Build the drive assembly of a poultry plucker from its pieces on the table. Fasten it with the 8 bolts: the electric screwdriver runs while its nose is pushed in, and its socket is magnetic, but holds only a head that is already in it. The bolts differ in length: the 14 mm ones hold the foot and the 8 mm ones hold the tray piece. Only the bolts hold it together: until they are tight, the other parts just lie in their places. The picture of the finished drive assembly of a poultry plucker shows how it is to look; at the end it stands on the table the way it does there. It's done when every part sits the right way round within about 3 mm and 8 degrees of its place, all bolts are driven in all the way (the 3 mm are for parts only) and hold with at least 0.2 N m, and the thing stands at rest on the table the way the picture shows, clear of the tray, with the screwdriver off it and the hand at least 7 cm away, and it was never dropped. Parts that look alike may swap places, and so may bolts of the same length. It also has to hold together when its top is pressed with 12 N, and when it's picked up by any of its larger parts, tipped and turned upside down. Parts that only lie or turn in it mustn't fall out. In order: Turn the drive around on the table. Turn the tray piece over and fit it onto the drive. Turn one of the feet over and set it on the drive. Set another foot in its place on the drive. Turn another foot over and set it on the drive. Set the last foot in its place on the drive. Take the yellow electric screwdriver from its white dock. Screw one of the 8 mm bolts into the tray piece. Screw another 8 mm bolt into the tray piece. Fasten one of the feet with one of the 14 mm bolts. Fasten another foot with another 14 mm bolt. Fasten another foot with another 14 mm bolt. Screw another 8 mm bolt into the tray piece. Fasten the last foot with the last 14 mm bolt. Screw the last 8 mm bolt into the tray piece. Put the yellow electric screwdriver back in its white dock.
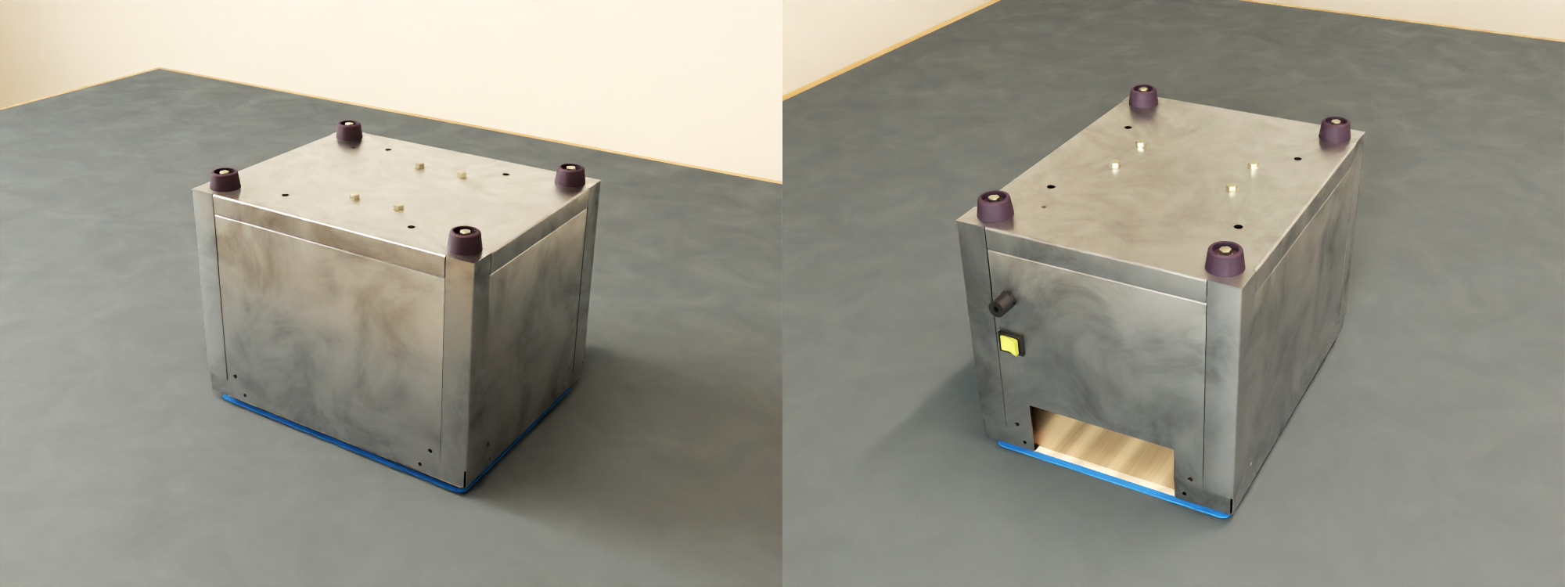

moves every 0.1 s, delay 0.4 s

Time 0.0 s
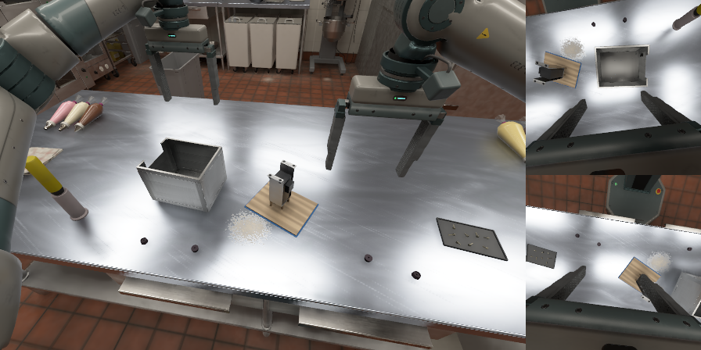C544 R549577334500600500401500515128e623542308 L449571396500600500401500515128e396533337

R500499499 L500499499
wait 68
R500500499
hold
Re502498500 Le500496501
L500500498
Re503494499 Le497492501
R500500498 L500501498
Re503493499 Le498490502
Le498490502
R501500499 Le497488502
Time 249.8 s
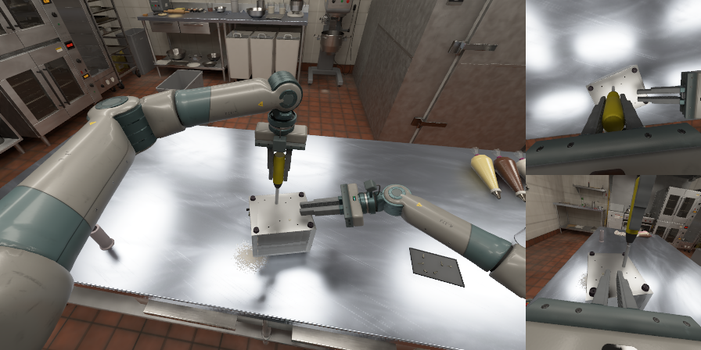C544 R528644361407533514515501599015e633607279 L509620372500600501599500486032e428560347

hold
hold
hold
hold
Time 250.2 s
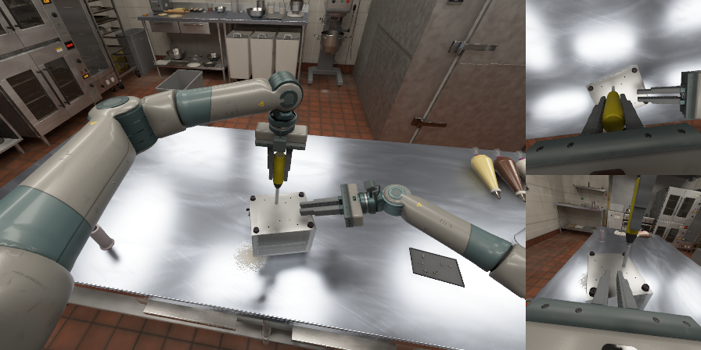C544 R528644361407533514515501599015e633607279 L509620372500600500599500486032e428561348

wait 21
R502499499 L499503499
R507499498 L499502499
R518499496500499498500 L499500499
R531501492501498496500 L499497499
R545505488501497492500 L500492499
R556512484502495487500 L500486498
R563518481502493482500 L503478496
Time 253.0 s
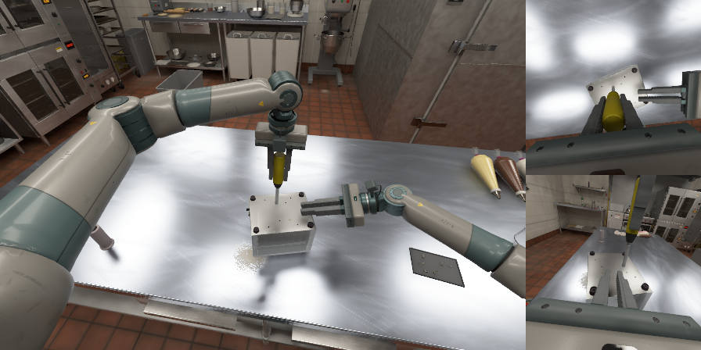C544 R530644360407534514515501599015e634606278 L509620372500600500599500486032e428560347

R566522478503492478500 L508468492
R568525477503491476500 L513465486
R569526477503490475500e518471492 L519462482
R570526477503490475500 L524462479
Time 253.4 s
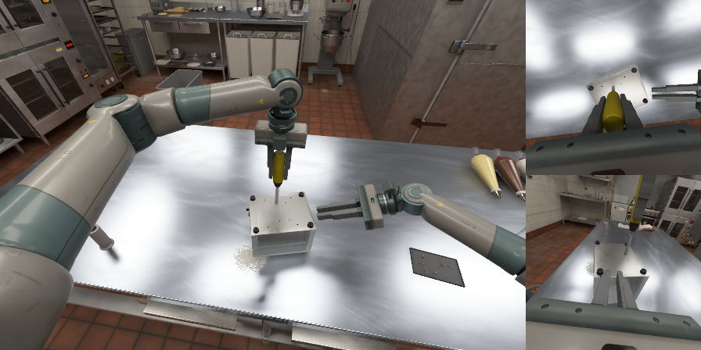C544 R546647356411545511510497599015e641600272 L509617371501600500599499486032e428558347

R571525478503490475500 L525465478e524471500
R572525478503490474500 L521472481e520469499
R572524479503490474500 L515479485
R573523479503490474500 L509487490
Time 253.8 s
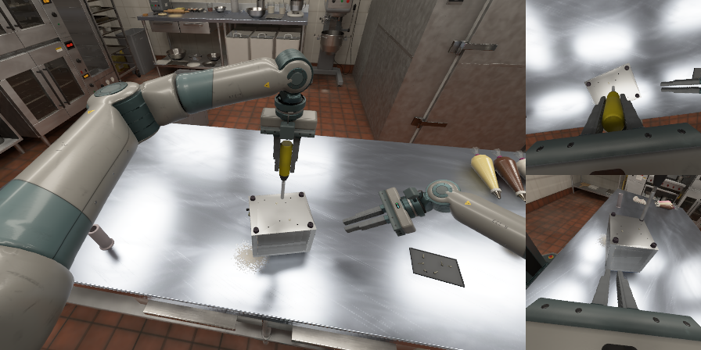C544 R568656349425566504499492600015e648591268 L515606367501600500599499486032e433552348

R573523479502490474500
R574522479503491474500
R572523478503491475500e509486487
R572522478503490475500
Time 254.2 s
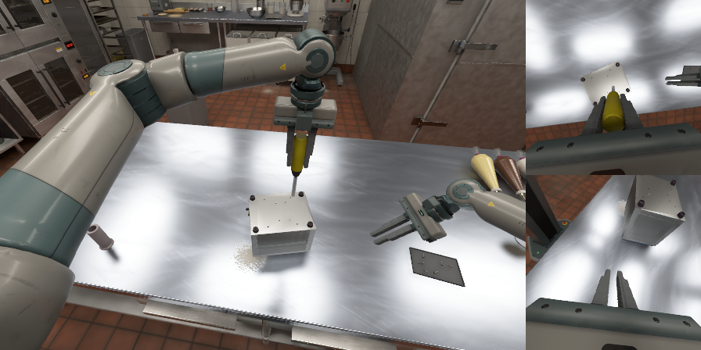C544 R592664342446584500485490598015e652584264 L521598362501600500599499486032e438544348

R571522478503490475500 L499497498
R569522480503491476500 L499498498500501500500
R564521484503492478500
R552520488502493482500
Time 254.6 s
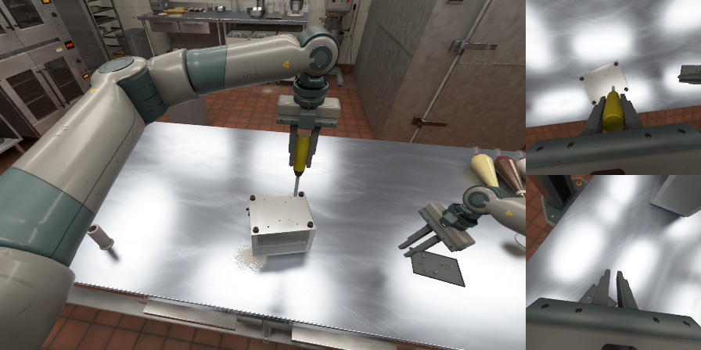C544 R616671336471596499473493596015e655579258 L522598362501600500599499486032e438543348

R536519492501495487500
R521515495501497492500 L498498499
R510511497
R503507498
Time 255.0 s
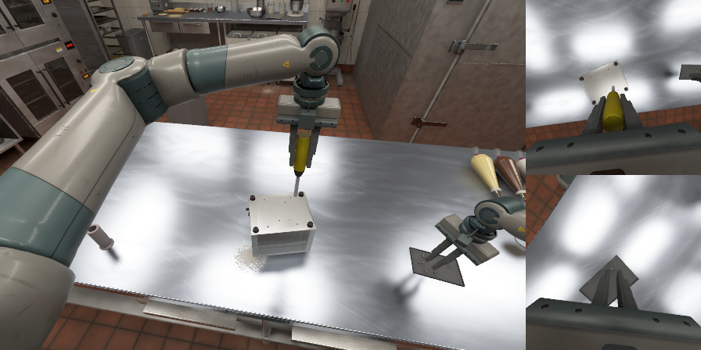C544 R637679331495600500462498593015e657578254 L522598361501600500599499485032e438543348

hold
hold
hold
hold
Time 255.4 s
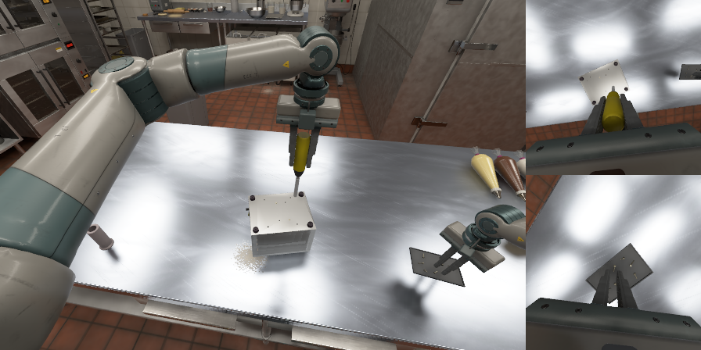C544 R643684330502600501460500591015e657579253 L522598361501600500599499485032e438543348

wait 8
R499498499500500499497
R499500499500501499507
R499501500500502499497
R498503500500502500500
